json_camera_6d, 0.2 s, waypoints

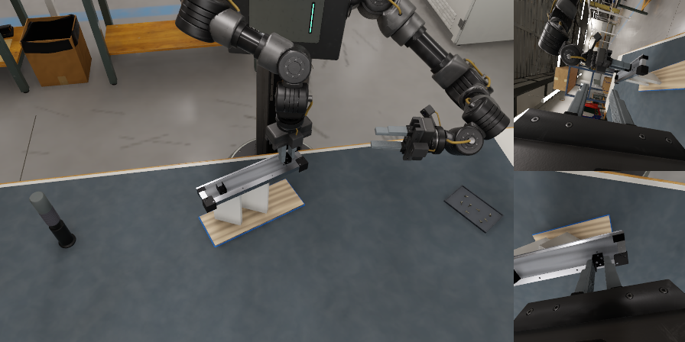R 80 -43 1152, 0 62 79, 88 -37 29, 18. L 300 -82 1055, -100 -4 2, -1 62 79, 38. Base. Camera 1099, 1 -62 -78
{"right": {"position": [0.080, -0.043, 1.152], "rotation": [-0.473, -0.693, 0.543, 0.881, -0.371, 0.294], "gripper": 0.018}, "left": {"position": [0.300, -0.082, 1.055], "rotation": [0.045, -0.785, 0.618, -0.008, 0.618, 0.786], "gripper": 0.038}, "base": [0.000, 0.000, 0.000]}

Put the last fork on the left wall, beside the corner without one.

{"right": {"position": [0.078, -0.040, 1.157], "rotation": [-0.469, -0.696, 0.544, 0.883, -0.369, 0.289], "gripper": 0.015}, "left": {"position": [0.300, -0.082, 1.054], "rotation": [0.045, -0.785, 0.618, -0.007, 0.618, 0.786], "gripper": 0.038}, "base": [0.000, 0.000, 0.000]}
